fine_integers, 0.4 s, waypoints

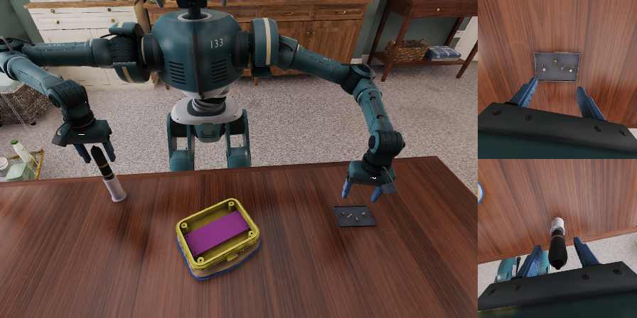R 307 -307 946, 0 0 -100, 0 -100 0, 62. L 437 470 847, 0 1 -100, -26 -97 -1, 75. Base. Camera 897 65 1462, -73 6 -68, 8 100 0
30652,-30728,94616,-31415,28,21,6184,43652,46976,84716,-31072,4132,71,7469,0,0,0

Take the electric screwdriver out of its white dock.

30653,-30785,92743,-31415,96,-41,6184,43660,47009,84827,-31072,4122,55,7469,-66,-19,0
